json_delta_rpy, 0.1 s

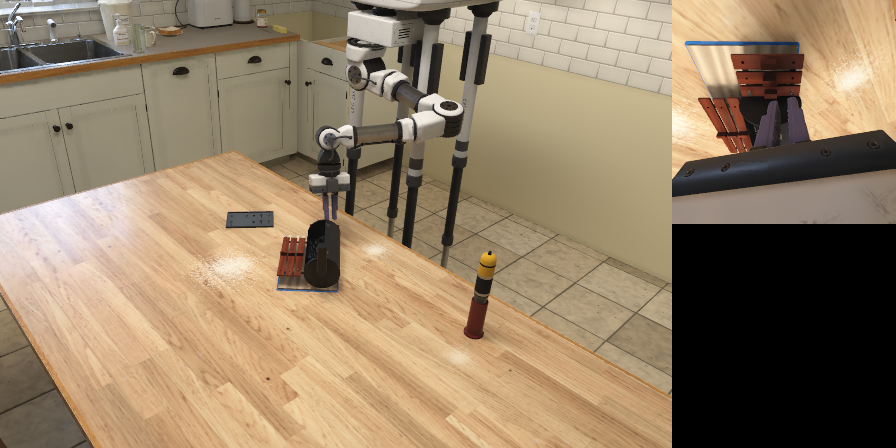R 604 250 100, 12 23 -97, -88 48 0, 11. Base. Camera 1571 1298 891, -60 -63 -50, -74 67 4

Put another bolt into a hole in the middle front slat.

{"arm": {"position": {"x": 6.8, "y": -11.9, "z": 1.5}, "rotation": {"roll": -3.4, "pitch": 1.7, "yaw": -0.5}}}
